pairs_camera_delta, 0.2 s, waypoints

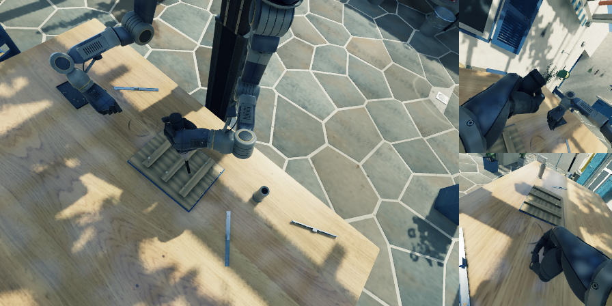R -461 -183 960, 2 24 97, 73 66 -18, 0, tips 18 40 106, 19 52 108, 7 45 63, -10 43 56, -22 41 51. L -186 -93 691, -75 -51 43, 65 -44 61, 0, tips 36 -63 103, 19 -36 70, 5 -34 70, -9 -30 66, -22 -29 64. Base. Camera 907, 17 -42 -89

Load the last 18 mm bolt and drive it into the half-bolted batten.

R: position x=+39 y=+20 z=+3 rotation rx=+0.9 ry=+2.0 rz=+0.9 thumb thumb_x=+1 thumb_y=+7 thumb_z=-4 index index_x=+1 index_y=-7 index_z=-4 middle middle_x=+0 middle_y=+0 middle_z=+1 ring ring_x=+0 ring_y=+0 ring_z=+0 little little_x=+1 little_y=+0 little_z=+1 | L: position x=-5 y=-26 z=+34 rotation rx=-13.7 ry=+8.7 rz=-0.5 thumb thumb_x=-1 thumb_y=-2 thumb_z=-1 index index_x=+1 index_y=-8 index_z=-14 middle middle_x=+0 middle_y=-10 middle_z=-11 ring ring_x=-1 ring_y=-11 ring_z=-11 little little_x=-1 little_y=-11 little_z=-17 | base forward=+0 left=+0 turn_left=+0.0
